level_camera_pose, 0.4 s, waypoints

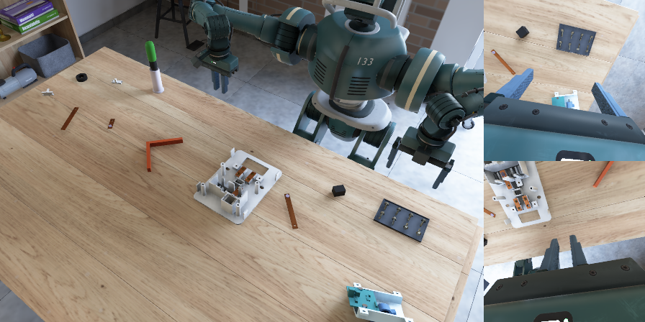R -66 762 992, 0 100 0, -82 0 57, 21. L 441 761 637, 0 100 0, 82 0 -57, 110. Base. Camera 1027, 0 75 66, 100 0 0
R483690498500600500418500557021 L610690409500600500582500443110 B500500500

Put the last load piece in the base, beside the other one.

B500442500
